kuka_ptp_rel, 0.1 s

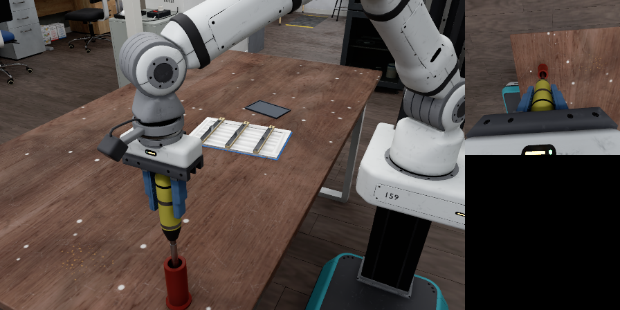R joints 33 40 72 0 68 -35, 601 -347 229, 0 0 -100, 4 -100 0, 34. Torso joints 463. Base. Camera 983 -33 603, -76 -40 -51, -46 89 0

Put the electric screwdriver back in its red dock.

PTP_REL {A1 -0.02, A2 0.57, A3 0.74, A4 0.00, A5 -1.32, A6 0.02}
GRIP(0.1)
